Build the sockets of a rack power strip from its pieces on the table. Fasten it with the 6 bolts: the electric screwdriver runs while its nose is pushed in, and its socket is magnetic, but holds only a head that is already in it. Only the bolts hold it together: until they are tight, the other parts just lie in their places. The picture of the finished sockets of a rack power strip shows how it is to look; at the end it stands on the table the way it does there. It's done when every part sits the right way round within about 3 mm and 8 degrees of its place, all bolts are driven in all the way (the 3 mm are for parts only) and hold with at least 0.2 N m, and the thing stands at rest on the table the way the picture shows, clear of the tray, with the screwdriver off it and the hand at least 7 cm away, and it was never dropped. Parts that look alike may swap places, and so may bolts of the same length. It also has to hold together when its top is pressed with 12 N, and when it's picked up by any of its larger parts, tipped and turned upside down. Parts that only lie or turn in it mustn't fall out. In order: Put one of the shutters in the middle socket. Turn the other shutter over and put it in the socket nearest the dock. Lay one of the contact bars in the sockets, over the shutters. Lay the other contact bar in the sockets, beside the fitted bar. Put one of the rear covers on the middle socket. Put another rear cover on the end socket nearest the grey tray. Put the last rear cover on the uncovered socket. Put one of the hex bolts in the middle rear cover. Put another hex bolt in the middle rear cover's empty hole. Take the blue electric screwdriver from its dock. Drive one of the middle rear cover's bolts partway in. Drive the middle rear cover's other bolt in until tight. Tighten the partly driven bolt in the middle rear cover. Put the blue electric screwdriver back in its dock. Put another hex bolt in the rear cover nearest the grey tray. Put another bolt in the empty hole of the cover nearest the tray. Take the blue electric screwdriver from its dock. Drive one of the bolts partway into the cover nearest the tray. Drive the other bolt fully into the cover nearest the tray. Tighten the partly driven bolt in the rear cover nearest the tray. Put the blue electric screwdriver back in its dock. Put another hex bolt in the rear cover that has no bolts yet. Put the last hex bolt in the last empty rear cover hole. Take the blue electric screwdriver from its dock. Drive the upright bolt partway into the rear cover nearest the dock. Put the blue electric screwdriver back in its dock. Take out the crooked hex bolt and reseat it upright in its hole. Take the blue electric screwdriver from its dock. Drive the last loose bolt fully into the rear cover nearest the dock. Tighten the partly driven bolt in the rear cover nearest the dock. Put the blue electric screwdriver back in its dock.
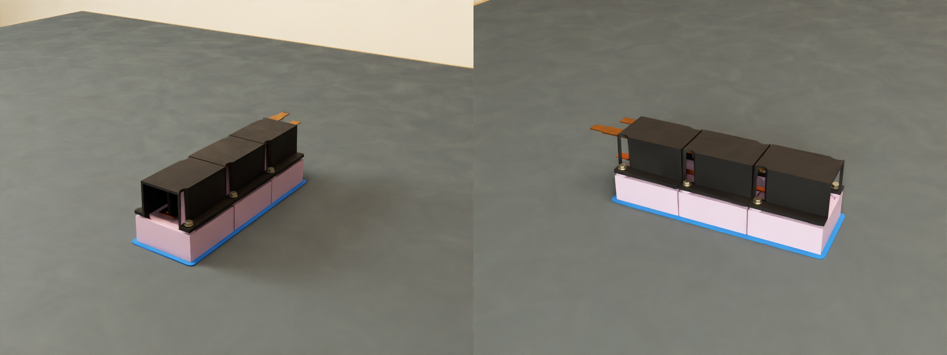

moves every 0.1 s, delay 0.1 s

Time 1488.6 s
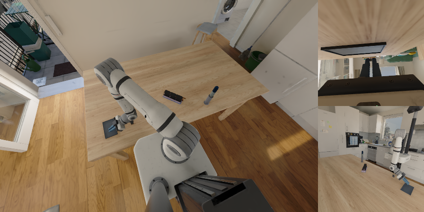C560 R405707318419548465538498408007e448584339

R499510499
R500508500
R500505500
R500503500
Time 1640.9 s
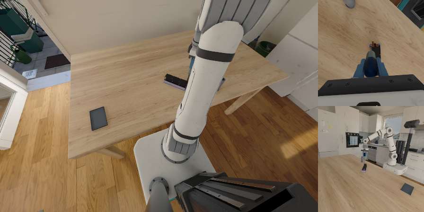C560 R553619394497600501450499413029e531519314

R501500502498500501500
R503499506496500502500
R505500510493500504500
R507502514490500506500
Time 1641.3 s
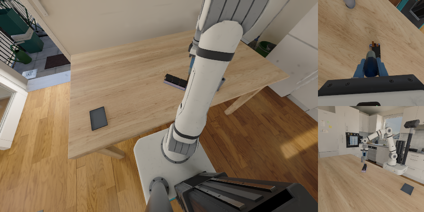C560 R554618395496600498450496413029e532520316

R509503516488500507500
R510504517487500507500
R509505517487500507500
R509505516487500507500
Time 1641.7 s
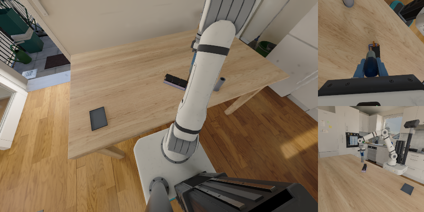C560 R558618402487597481451477416029e538528330

R508504514489500506500
R506502511492501505500
R504500507495500503500
R503498504497500502500
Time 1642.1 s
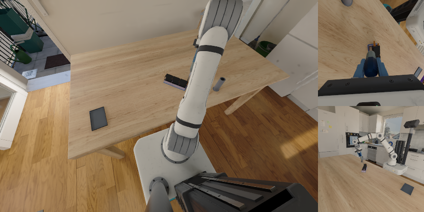C560 R561620408479592466454460421029e543540344

R502497502
R501497501
hold
hold
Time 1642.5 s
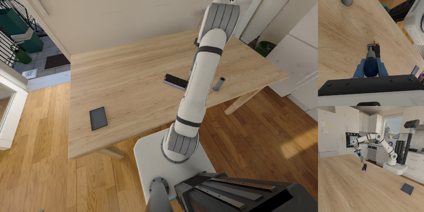C560 R562620409477590464454457422029e544542346

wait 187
R500498499
R499497499501500499500
R499495497503500498500
R498492495505500497500
